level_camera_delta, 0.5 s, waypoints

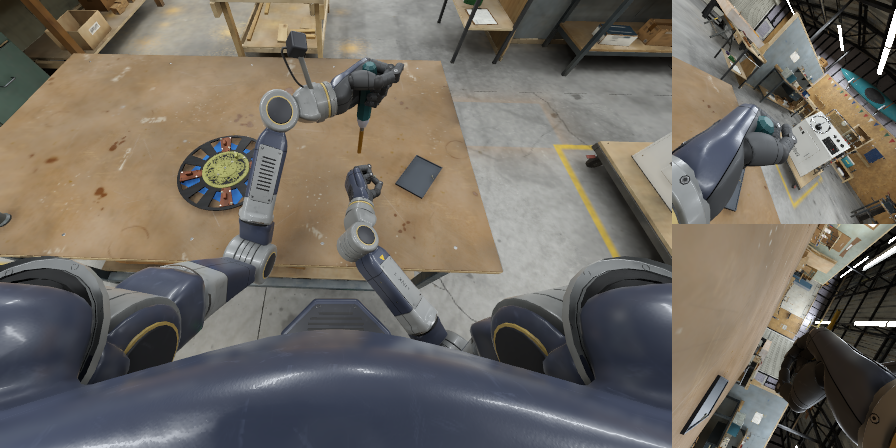R 109 491 387, 71 24 67, -68 -1 73, 0, tips 18 41 105, 19 53 107, 7 45 63, -10 43 56, -22 42 51. L 126 260 414, 97 4 -24, -25 4 -97, 0, tips 34 -65 102, 20 -41 65, 5 -39 66, -9 -34 61, -22 -33 59. Base. Head 0 64. Camera 1350, 0 90 44, 100 0 0

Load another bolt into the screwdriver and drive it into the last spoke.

R482498526501499498500t502513491i503487491m500500500r500500500l500500500 L526525482500503501500t500498498i500495490m500494490r498489494l500492493 B500500500 E499500
